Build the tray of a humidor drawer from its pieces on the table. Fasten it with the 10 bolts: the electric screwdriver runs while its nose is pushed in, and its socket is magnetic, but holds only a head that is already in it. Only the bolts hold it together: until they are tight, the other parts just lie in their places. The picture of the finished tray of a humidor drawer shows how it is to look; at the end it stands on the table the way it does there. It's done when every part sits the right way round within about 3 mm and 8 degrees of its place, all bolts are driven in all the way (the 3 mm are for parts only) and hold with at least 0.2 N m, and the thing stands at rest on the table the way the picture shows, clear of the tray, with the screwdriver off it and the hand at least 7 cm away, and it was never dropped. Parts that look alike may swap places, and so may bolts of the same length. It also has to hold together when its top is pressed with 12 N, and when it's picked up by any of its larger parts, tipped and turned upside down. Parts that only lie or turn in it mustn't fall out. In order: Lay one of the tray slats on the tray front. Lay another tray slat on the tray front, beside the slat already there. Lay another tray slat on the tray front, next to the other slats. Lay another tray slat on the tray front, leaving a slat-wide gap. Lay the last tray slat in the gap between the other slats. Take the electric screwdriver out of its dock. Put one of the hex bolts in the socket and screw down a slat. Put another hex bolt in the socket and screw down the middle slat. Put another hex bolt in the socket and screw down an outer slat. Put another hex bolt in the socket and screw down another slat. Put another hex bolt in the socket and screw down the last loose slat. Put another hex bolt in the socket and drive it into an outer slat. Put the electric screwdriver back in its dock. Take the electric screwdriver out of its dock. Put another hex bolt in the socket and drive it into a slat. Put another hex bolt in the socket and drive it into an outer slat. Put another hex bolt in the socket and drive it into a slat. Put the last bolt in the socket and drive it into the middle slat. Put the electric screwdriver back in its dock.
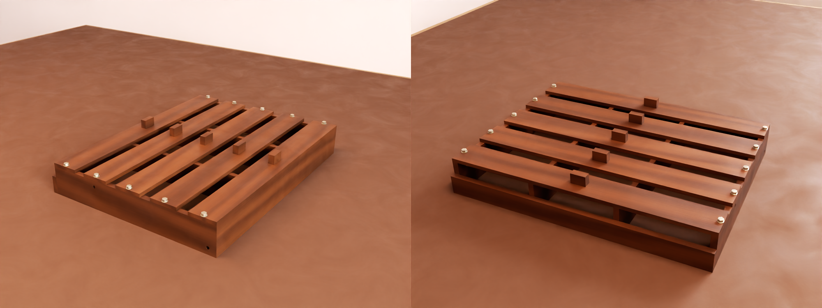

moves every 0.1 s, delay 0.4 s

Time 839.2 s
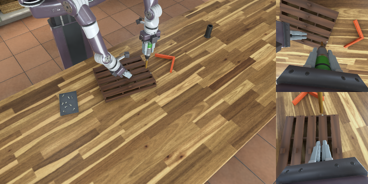C551 R488735474551582526554492416008e434626477 L513702486492600495586509550033e496584514

R454500486495477508500 L464498496492501511500
R454500486495477507500 L463499495492501511500
R455501487495477507500 L463501493491501510500
R455501487493476505500 L463502493491501510500
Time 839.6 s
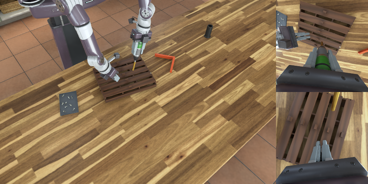C551 R470736468533590529578491438008e430621470 L498701483478596484584527547033e493582515

R455500486490476502500 L463502493492501510500
R454500485489476500500 L463501493492501510500
R454500483488475500500 L462502494491500510500
R454500482487475501500 L464503495491500510500
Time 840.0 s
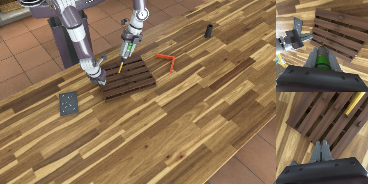C551 R451737462515594530595495468008e425618464 L483702480464589473580544541033e490584515

R452501481487475501500 L466504495492501509500
R454503483489476502500 L472503496494501508500
R459506487490479503500 L480501497495500506500
R469511492492484502500 L489500499
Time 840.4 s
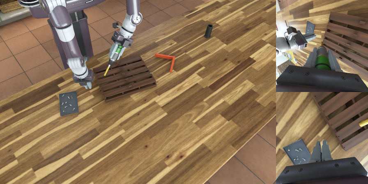C551 R432737454507598518600492505008e418614460 L467703476452580463573560534033e486589513

R480517496495490502500
R489517499497495502500
R495513502
R498506502
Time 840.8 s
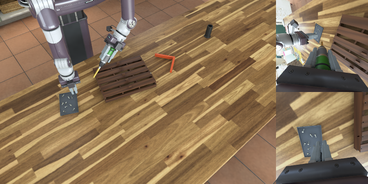C551 R415739446502600504593497538008e409612456 L457705474444571457567569528033e483596511

R499502502
hold
hold
hold
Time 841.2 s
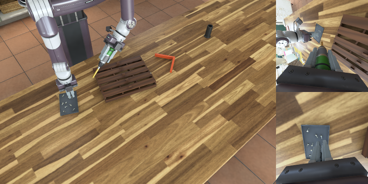C551 R411745445500600501590500544008e407618453 L456705474444571457567569528033e483596510

hold
R499499501
hold
hold
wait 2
